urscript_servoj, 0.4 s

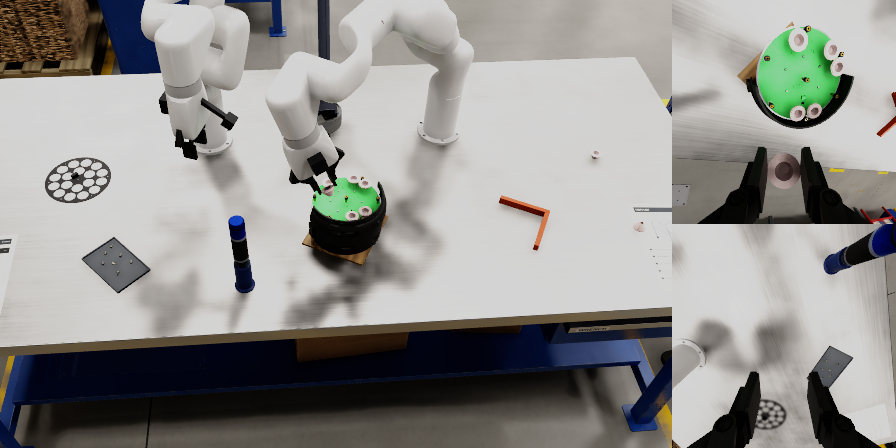R joints -29 -29 24 128 12 79 -80, 409 -317 309, 0 1 -100, 94 -34 0, 44. L joints 47 35 -5 61 -6 99 -117, 495 -40 261, -8 28 -96, -33 89 30, 31. Camera 1558 -116 1337, -65 7 -75, 8 100 2
servoj([-0.5041, -0.4997, 0.4255, 2.2331, 0.2084, 1.3710, -1.3881]) # right
rq_move(129) # right
servoj([0.8185, 0.6174, -0.0805, 1.0646, -0.1057, 1.7234, -2.0433]) # left
rq_move(167) # left

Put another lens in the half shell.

servoj([0.7898, 0.5992, 0.0028, 1.1726, -0.2012, 1.7333, -2.5494]) # left
rq_move(211) # left
